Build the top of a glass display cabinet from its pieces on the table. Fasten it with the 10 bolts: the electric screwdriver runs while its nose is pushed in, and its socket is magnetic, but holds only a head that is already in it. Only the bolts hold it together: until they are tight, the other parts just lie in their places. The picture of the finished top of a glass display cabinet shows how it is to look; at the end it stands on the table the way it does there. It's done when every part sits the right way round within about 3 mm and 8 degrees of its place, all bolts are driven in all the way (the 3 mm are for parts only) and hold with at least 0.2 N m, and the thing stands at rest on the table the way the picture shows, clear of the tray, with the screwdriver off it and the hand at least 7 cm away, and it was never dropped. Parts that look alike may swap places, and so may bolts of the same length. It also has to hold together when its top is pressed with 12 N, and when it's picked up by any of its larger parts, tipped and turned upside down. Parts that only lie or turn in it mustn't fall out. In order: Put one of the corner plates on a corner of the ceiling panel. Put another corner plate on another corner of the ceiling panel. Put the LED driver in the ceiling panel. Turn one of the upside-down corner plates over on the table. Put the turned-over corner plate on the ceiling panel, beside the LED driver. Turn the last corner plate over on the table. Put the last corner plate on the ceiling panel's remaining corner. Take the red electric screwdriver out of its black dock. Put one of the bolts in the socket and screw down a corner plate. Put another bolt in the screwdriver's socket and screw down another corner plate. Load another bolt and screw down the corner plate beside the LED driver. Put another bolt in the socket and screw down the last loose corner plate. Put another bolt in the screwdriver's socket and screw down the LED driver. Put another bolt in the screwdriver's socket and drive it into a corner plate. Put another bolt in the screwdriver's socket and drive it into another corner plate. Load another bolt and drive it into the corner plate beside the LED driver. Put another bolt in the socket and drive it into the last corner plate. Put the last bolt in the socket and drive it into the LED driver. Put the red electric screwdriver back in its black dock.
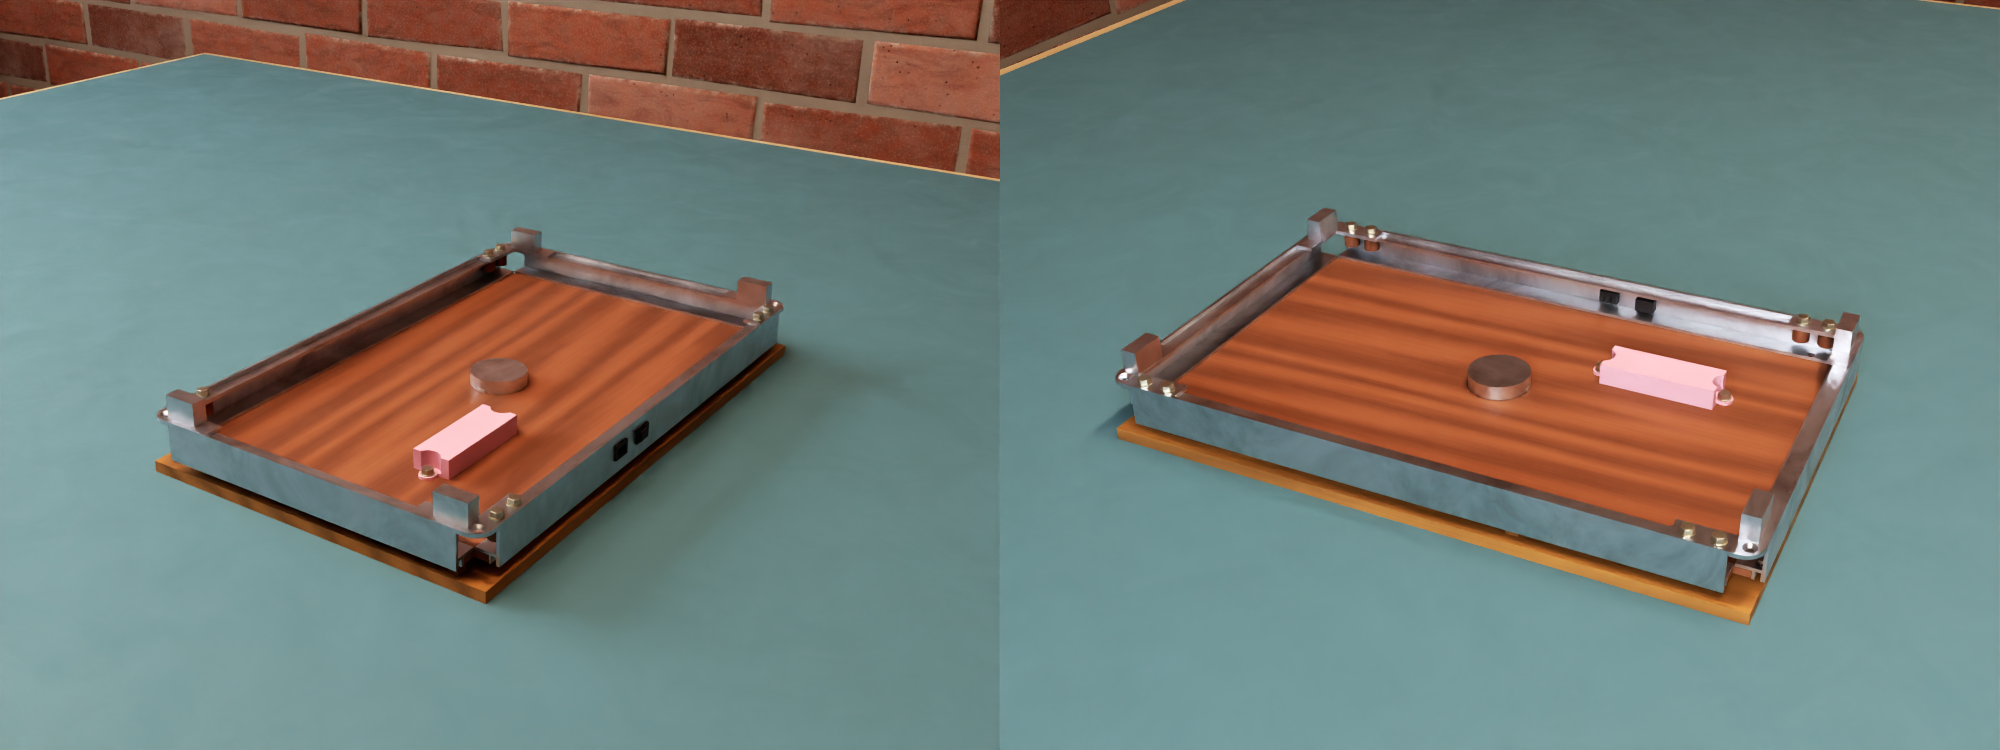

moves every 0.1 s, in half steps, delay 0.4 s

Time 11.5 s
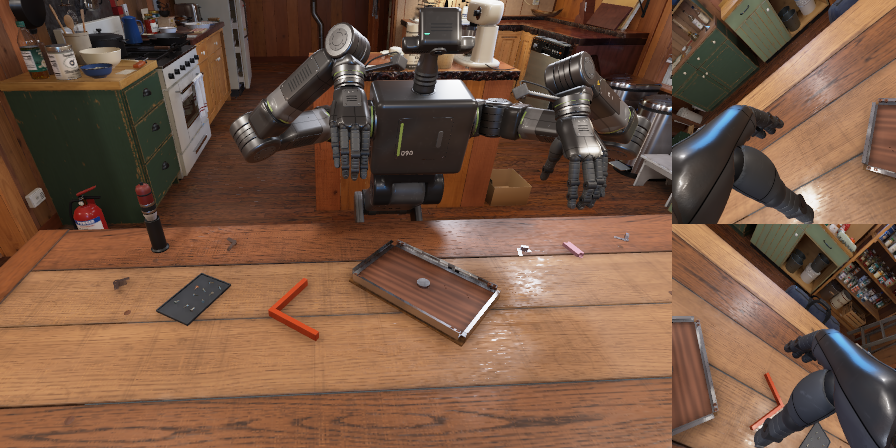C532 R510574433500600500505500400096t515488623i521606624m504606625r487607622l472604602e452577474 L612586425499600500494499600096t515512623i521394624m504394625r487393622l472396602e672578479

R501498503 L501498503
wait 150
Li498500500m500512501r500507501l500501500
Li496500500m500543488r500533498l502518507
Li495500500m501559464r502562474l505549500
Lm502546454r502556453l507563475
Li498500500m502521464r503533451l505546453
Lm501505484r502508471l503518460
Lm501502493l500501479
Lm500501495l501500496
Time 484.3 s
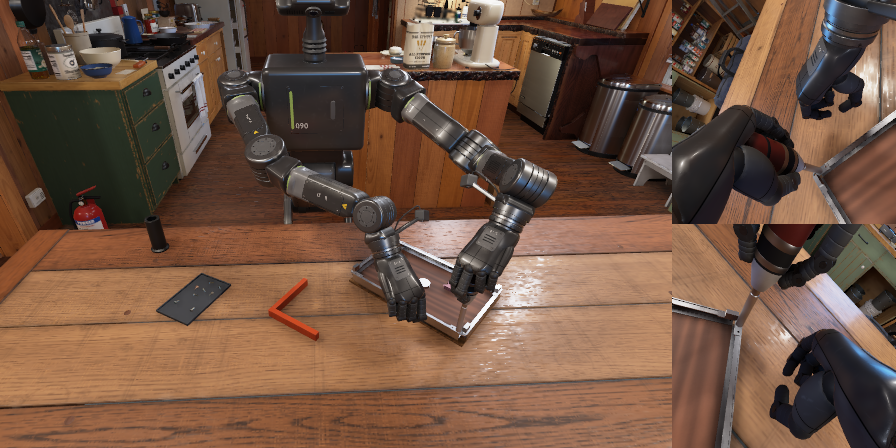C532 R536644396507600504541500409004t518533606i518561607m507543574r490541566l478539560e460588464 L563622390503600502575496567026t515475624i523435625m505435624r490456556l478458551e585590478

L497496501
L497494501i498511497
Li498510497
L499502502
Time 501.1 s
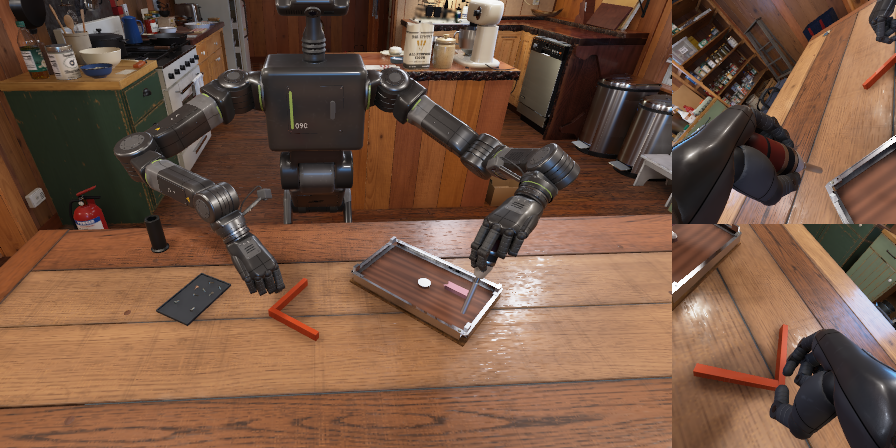C532 R461643415512599512566501425004t518533606i518561607m507543574r490541566l478539560e379591476 L570611398477595479571532563026t515475624i524434625m506434625r490456556l478458551e598597494

R394504527502488496500
R396504528504488497500e463482549
R402506528504488497500
R414506523504490497500
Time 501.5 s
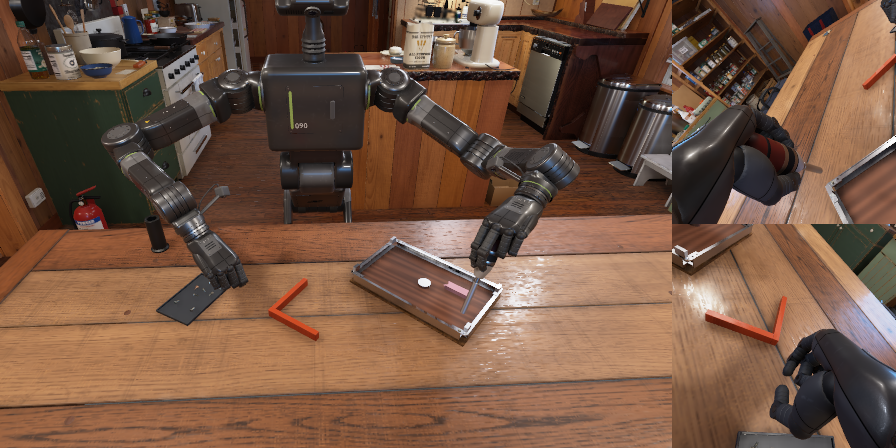C532 R439644421513598514572501431004t518533606i518561607m507543574r490541566l478539560e367589488 L570611398477595479571532563026t515475624i523434625m506434625r490456556l478458551e598597494

R434510517501492498500 Lt501470489
R462520510
R484526506500498500500
R496520503
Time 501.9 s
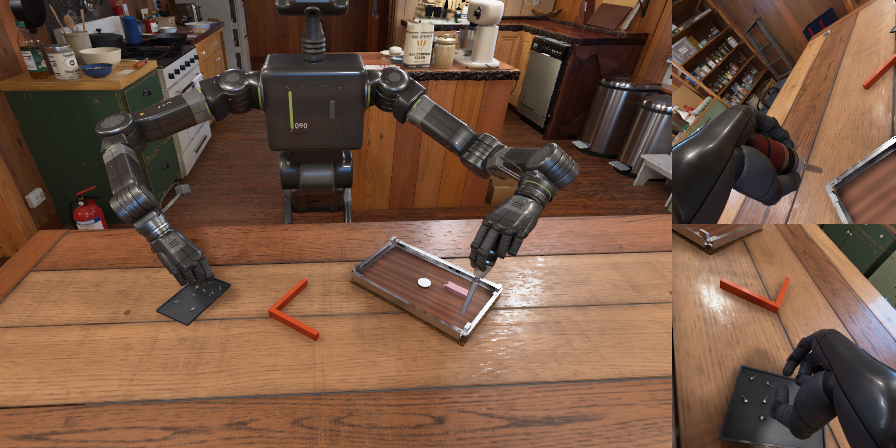C532 R419645426514598517578500437004t518533606i518561607m507543574r490541566l478539560e359586498 L570611398477595478571532563026t515475624i523434625m506434625r490456556l478458551e598597494

hold
hold
hold
hold
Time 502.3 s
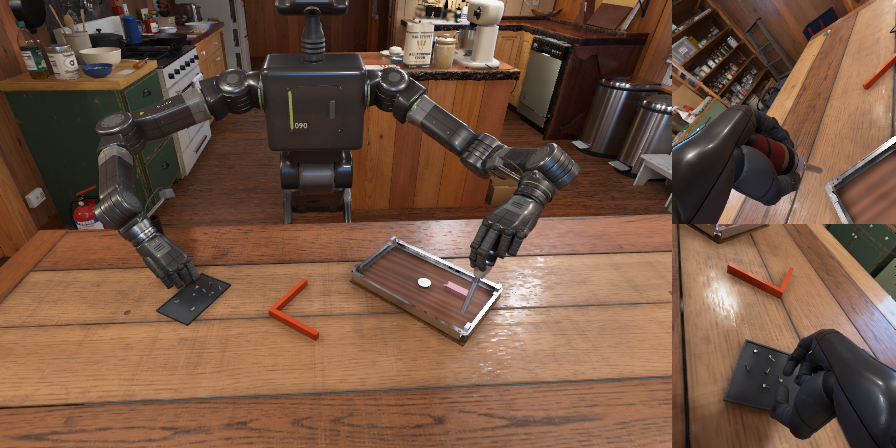C532 R412650428514597518579500439004t518533606i518561607m507543574r490541566l478539560e357586502 L570611398477595479571532563026t515475624i523435625m506434625r490456556l478458551e598597494

hold
hold
hold
hold
Lm500510497
hold
hold
Lm500511496
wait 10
Lt502470489
hold
hold
hold
hold
hold
hold
hold
R504506506500504500500
R507522514500516500500
R507534517500520500500
R506534510500514500500
R505526504500506500500
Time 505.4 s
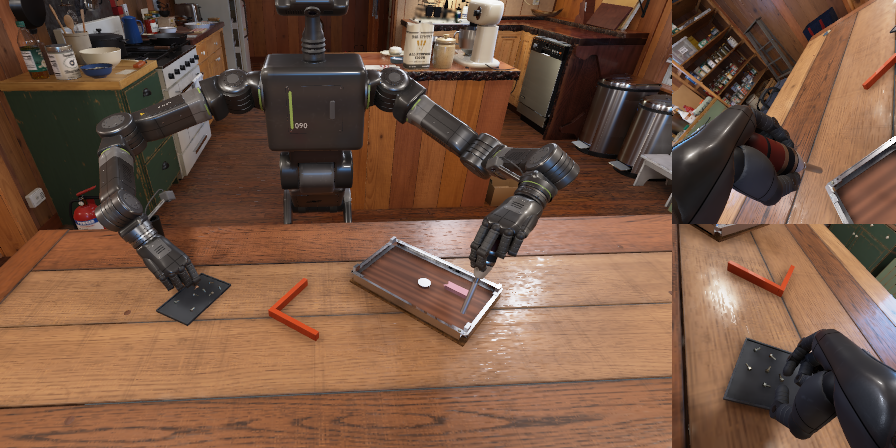C532 R412650428514597518579500439004t518533606i518561607m507543574r490541566l478539560e357587502 L570611398477595479571532563026t515475624i523434625m506434625r490456556l478458551e598597494

hold
hold
hold
hold
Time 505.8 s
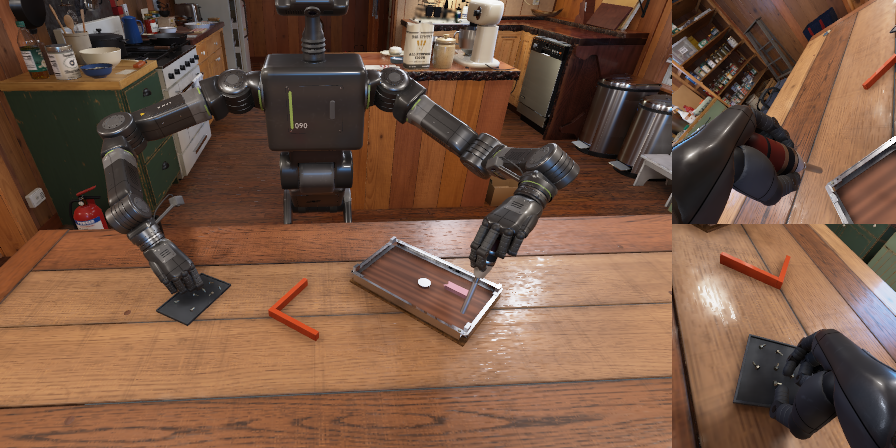C532 R413656430515597517573500432004t518533606i518561607m507543574r490541566l478539560e356588504 L570611398477595479571532563026t515475624i523434625m506434625r490456556l478458551e598597494

R500498500
R500502500
R500506500
R502510501
R502510501
R501508503
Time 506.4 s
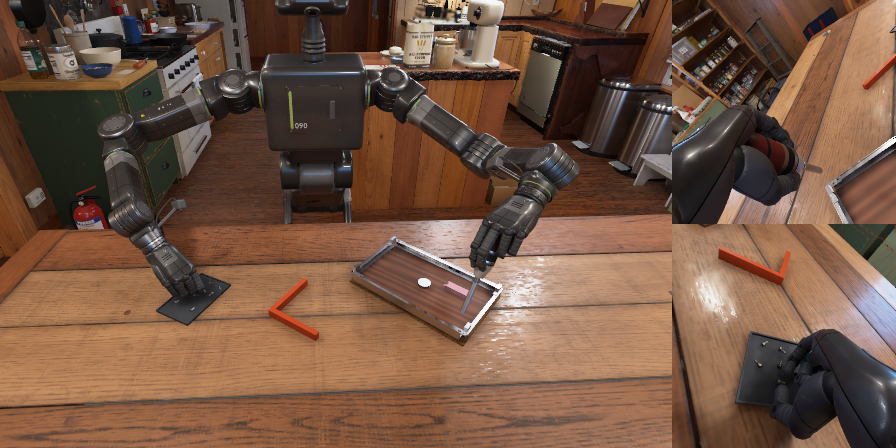C532 R413658430515597517573500431004t518533606i518561607m507543574r490541566l478539560e357588504 L570611398477595479571532563026t515475624i523434625m506434625r490456556l478458551e598597494

R498508504
Rt499499501
R498506504t499501501i500498500
R498504504t499504501i500496500
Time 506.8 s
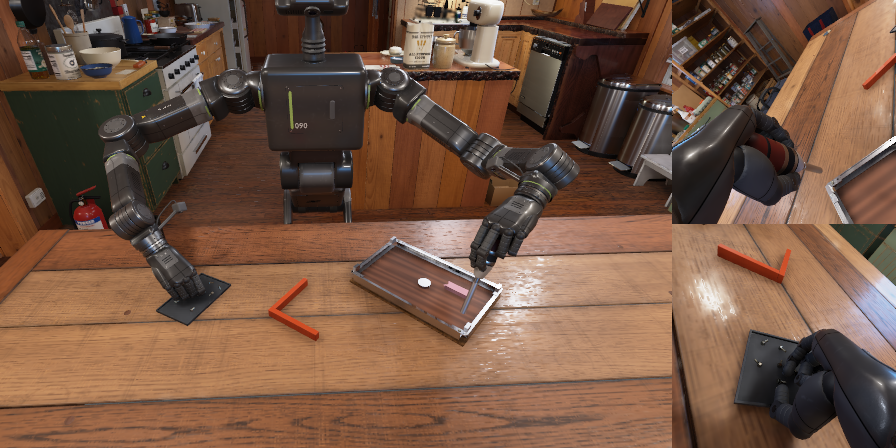C532 R414659429516597517573500431004t518533606i518561607m507543574r490541566l478539560e357589504 L570611398477595479571532563026t515475624i523434625m506434625r490456556l478458551e598597494

hold
R501502503i500495501
Ri500496500
Rt499501500i500495500
Rt500502500i501495500
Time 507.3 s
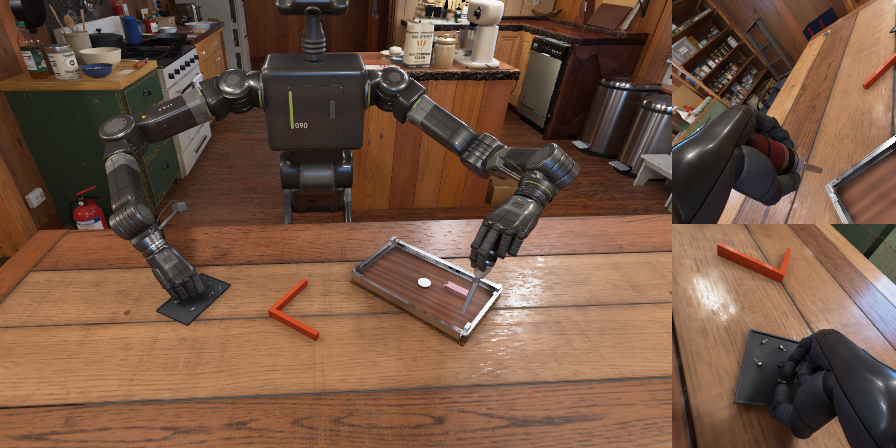C532 R414659429515597517573501431002t518534606i518560608m507543574r490541566l478539560e357589503 L570611398477595479571532563026t515475624i523434625m506434625r490456556l478458551e598597494

R498502504
Rt500503500
Rt500501499i500498499
Rt501507496i501492495m500501498r500500497l501500498
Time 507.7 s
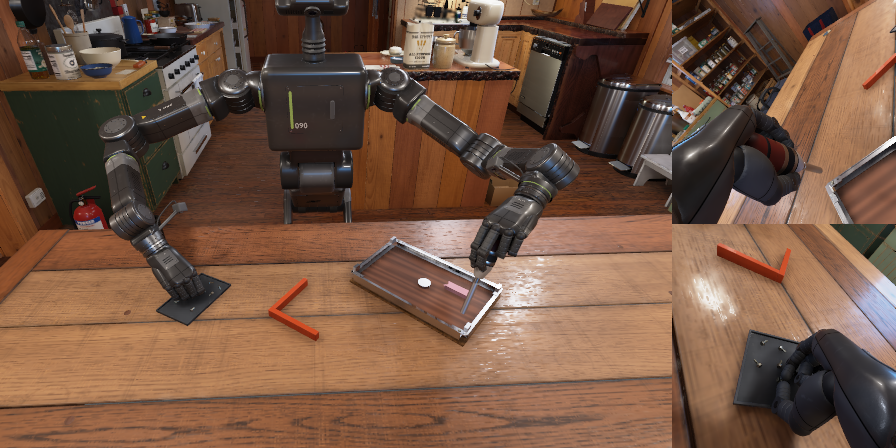C532 R414659429515597517573500431000t518538606i519554608m507543574r490541566l478539560e357589503 L570611398477595479571532563026t515475624i523434625m506434625r490456556l478458551e598597494

Rt502513492i503487491m500500497
Rt502516490i503485489m500500497l501500497
R500500504m500500497r500500497
R498498504m500500497l500500498
